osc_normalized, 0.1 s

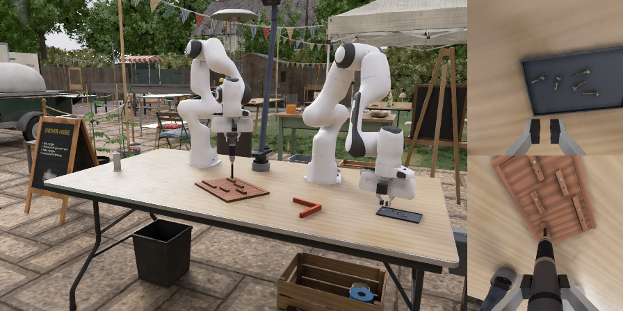R 305 -27 223, 0 0 -100, 54 -84 0, 30. L 410 675 50, 0 0 -100, 28 96 0, 12. Camera 1811 738 511, -87 -44 -21, -45 89 0

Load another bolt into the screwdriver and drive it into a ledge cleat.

[0.000, 0.004, -0.013, 0.000, 0.000, 0.000, 1.00, 0.000, 0.000, 0.000, 0.000, 0.000, 0.000, 0.71]
